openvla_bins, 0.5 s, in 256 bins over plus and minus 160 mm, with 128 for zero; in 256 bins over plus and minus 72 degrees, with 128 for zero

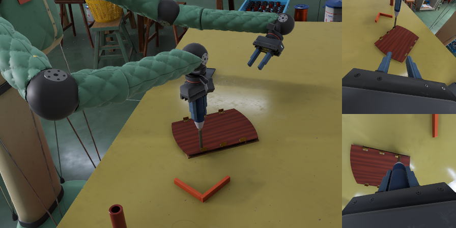R 95 -2 1336, 11 86 51, -75 40 -52, 36. L 335 -195 1542, -57 81 -15, -65 -33 68, 40. Camera 1655, -9 -84 -54

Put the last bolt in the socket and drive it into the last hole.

128 130 129 128 128 128 0 128 128 128 128 128 128 93
